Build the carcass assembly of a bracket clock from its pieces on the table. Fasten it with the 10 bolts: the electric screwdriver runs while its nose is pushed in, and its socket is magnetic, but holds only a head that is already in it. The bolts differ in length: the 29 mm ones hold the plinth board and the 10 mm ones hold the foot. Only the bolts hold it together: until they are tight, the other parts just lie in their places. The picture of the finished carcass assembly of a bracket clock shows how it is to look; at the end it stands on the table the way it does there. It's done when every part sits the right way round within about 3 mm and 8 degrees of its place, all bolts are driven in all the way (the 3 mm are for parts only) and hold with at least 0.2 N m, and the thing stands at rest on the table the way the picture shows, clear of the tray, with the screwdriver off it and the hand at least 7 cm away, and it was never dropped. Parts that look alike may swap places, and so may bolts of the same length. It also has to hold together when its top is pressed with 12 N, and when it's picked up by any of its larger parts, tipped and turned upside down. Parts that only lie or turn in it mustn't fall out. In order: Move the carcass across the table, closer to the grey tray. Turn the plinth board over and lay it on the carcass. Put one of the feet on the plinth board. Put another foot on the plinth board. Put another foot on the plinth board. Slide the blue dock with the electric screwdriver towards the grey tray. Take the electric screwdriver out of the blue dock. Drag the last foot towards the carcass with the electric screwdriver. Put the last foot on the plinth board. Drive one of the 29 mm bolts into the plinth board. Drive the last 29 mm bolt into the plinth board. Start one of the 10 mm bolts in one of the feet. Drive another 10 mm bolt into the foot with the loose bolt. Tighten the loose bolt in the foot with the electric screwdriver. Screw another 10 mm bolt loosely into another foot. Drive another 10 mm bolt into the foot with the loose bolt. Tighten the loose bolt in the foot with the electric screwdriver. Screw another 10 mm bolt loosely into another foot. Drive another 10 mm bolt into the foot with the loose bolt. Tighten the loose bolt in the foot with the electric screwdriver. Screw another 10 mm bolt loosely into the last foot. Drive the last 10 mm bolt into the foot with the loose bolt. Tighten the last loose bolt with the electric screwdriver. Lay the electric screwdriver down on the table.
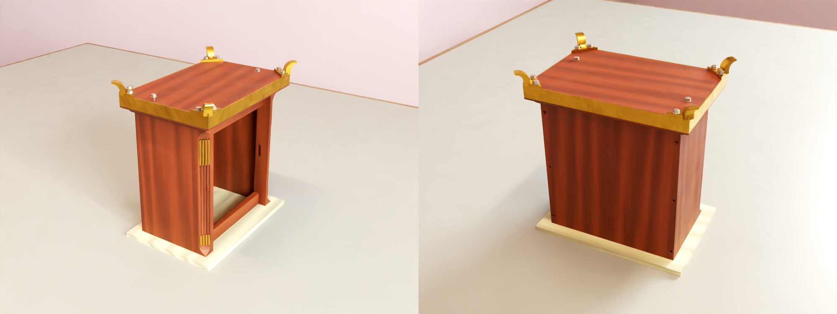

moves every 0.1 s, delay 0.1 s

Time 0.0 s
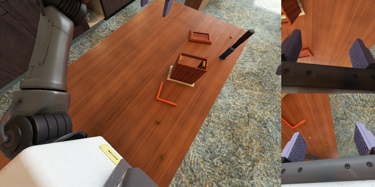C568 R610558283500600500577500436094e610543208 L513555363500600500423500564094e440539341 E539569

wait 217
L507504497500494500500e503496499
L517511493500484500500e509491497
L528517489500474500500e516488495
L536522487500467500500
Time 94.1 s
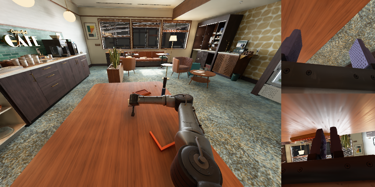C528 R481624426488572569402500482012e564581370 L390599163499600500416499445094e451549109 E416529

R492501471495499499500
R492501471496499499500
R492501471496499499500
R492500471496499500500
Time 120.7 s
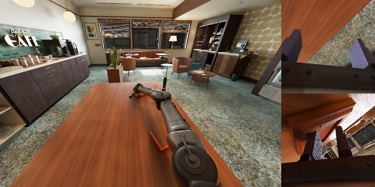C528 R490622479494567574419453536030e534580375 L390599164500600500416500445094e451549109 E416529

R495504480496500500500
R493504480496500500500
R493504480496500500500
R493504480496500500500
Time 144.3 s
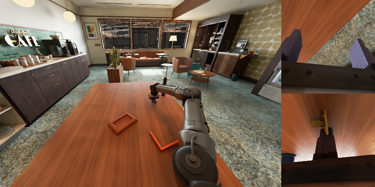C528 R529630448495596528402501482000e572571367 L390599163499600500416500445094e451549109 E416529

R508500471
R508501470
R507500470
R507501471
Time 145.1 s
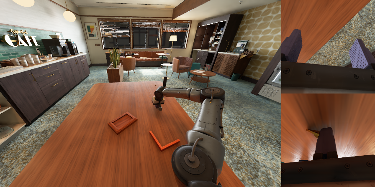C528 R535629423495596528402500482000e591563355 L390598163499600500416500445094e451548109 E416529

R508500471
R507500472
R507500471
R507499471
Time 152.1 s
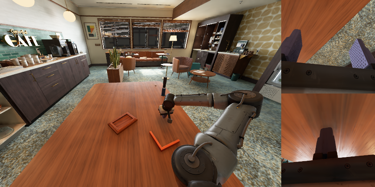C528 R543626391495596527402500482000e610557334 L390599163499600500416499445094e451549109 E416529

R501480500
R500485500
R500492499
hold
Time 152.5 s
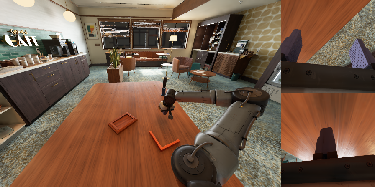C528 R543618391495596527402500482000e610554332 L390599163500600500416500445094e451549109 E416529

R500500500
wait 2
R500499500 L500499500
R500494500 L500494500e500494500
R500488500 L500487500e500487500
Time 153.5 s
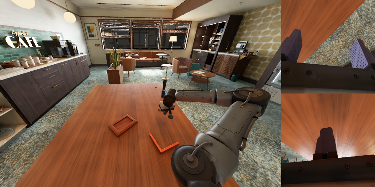C528 R543617391495596527402500482000e610553332 L390598163499600500416500445094e451548109 E416529

R500466500e501465501 L500466500e499465499
R500465500e501464502 L500464500e498463498
R500465500e502464503 L500465500e497463497
R500466500e503465504 L500467500e496464496
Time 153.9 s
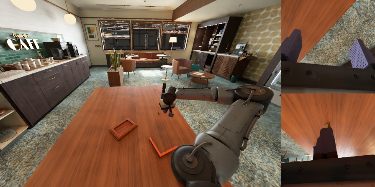C528 R543613391495596527402500482000e609550331 L390594163499600500416500445094e452544110 E416529

R500470500e504468506 L500469500e494466495
R500474500e505472507 L500474500e493470494
R500479500e505476507 L500479500e493475493
R501485500e505482507 L500485500e493481493
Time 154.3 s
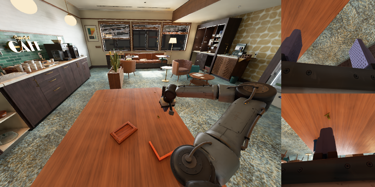C528 R543610391495596527402501482000e609547330 L390591163499600500416500445094e453542111 E416529

R500491500e505489507 L500491500e493487493
Re504495506 Le494494495
hold
L500501500
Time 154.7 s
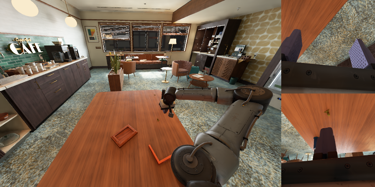C528 R543616391495596527402500482000e610552331 L390597163500600500416499446094e452547110 E416529

hold
hold
hold
hold
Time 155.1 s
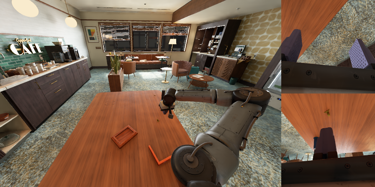C528 R543617391495596527402500482000e610553332 L390598163500600500416500445094e452548109 E416529

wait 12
B499499500
B492498500
L500500501 B481496500
B467493500
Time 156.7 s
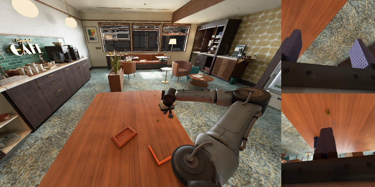C528 R543617391495596527402500482000e610553331 L390597164499600500416499445094e451548109 E416529

B455490500
R504500501 B446488500
B440487500
R501500500 B438487500
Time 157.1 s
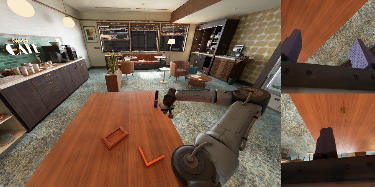C528 R543617391495596527402500482000e607553331 L390598164500600500416500445094e448548109 E416529

B437487500
B440487500
B446488500
B454490500
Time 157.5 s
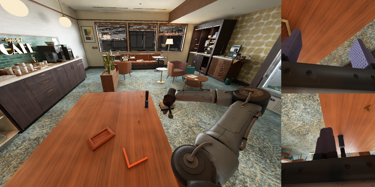C528 R543617391495596527402501482000e606553331 L390598164500600500416500445094e448547109 E416529

B464493500
B477495500
B490498500
B498500497
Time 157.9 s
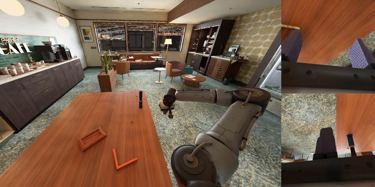C529 R543617391495596527402501482000e609553332 L390598163500600500416500445094e450547109 E416529

B501500491
B501500483
B500500475
B499500468
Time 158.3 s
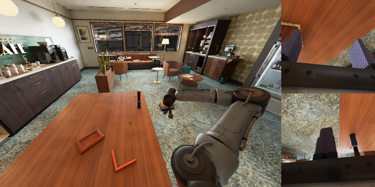C528 R543617391495596527402500482000e609553332 L390598164499600500416500445094e453548109 E416529

B499500461
B500500454
B500500448
B500500442
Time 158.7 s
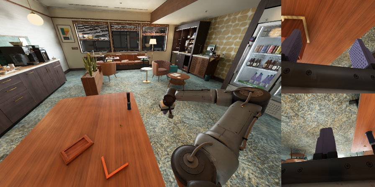C528 R543617391495596527402500482000e608553333 L390598164500600500416500445094e454548108 E416529

B500500436
B500500431
B500500427
B500500423
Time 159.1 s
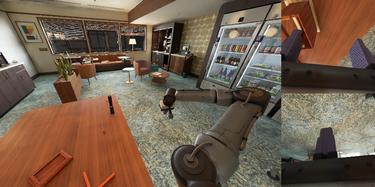C528 R543617391495596527402500482000e607553333 L390598164500600500416500445094e454548107 E416529

B500500420
B500500418
B500500416
B500500414
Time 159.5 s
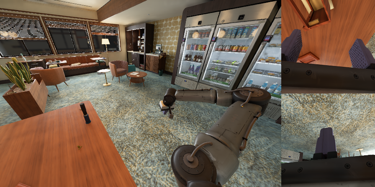C528 R543617391495596527402500482000e606553334 L390598164500600500416500445094e455548107 E416529

B500500414
B500500414
B500500414
B500500416
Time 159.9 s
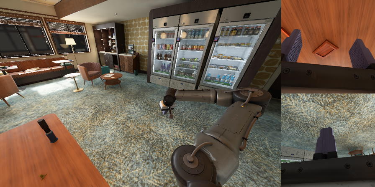C528 R543617391495596527402500482000e606553334 L390598164500600500416500445094e455548107 E416529

B500500419
B500500422
B500500424
B500500428
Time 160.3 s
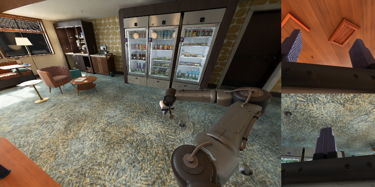C528 R543617391495596527402500482000e607553334 L390598164500600500416500445094e455548107 E416529

B500500433
B500500439
B500500444
B500500450
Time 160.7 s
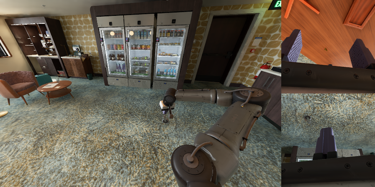C528 R543617391495596527402500482000e608553333 L390598164500600500416500445094e454548108 E416529

B500500456
B500500464
B500500471
B500500478
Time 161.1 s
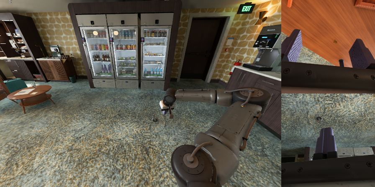C528 R543617391495596527402500482000e609553332 L390598164500600500416500445094e453548109 E416529

B500500485
B500500492
hold
hold
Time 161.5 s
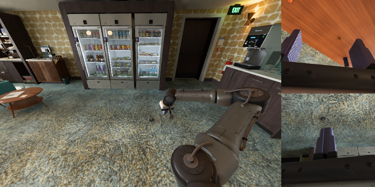C528 R543617391495596527402500482000e610553332 L390598164500600500416500445094e452548109 E416529

hold
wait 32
E503500
E514501
E533503
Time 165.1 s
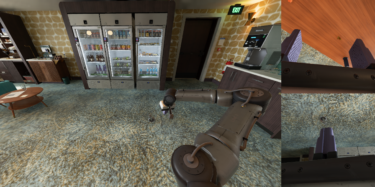C528 R544617390495596527402500482000e610553331 L390598164500600500416500446094e451548110 E417529

E556505
E581508
E604510
E626512
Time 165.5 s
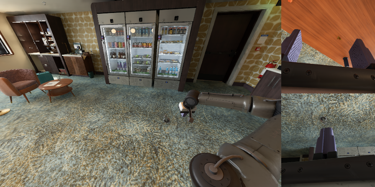C530 R582616375502596528400500507000e632552301 L378597192499600500405500468094e424547125 E431530

E645514
E660515
E672516
E680517
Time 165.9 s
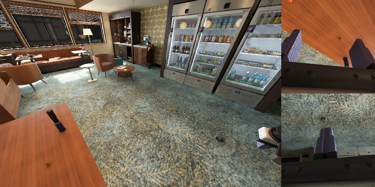C533 R652615299518596521422500563000e650551210 L380596269500600500404500529094e379546187 E466533

E685518
E685518
E682517
E675517
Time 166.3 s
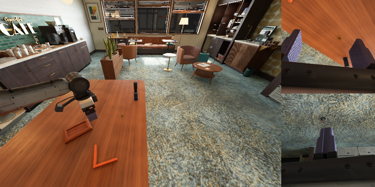C537 R658613169528596502490500599000e594549108 L444594341500600500453500588094e385544284 E511538

E664516
E649514
E631512
E610510
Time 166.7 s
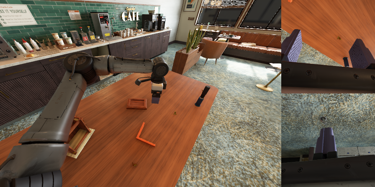C541 R583612081523596484556500583000e494548075 L529593350500600500520500598094e447543344 E551542

E586508
E561506
E535504
hold
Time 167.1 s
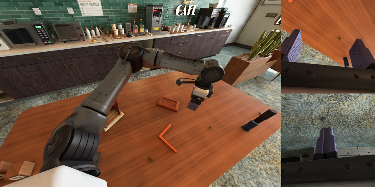C543 R525611061516596477582500557000e440547087 L570592331500600500554500584094e492542355 E572543

hold
hold
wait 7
L499501501
L496507511
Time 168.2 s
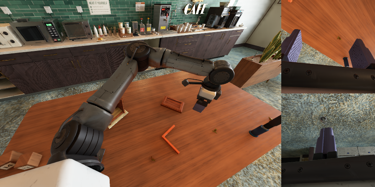C544 R519611060515596477584500554000e435547089 L574592329500600500557500582094e496542355 E574544

L492514523501499501500
L487522533501498502500
L484526539501498503500
L483527542501499503500e482513512
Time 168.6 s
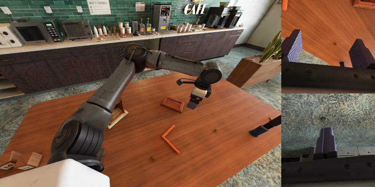C544 R519611060515596477584500554000e435547089 L570599339498600501555500583094e493545358 E574544

L484527542502499502500
L484527542502498502500
L484527542502498502500
L483527543501499502500e487512507
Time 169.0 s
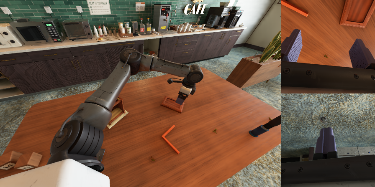C544 R519611060515596477584500554000e435547089 L563610357495600503553500585094e486552363 E574544

L483527543501499502500
L483526543502498502500
L483526542502498502500
L484526542502498502500
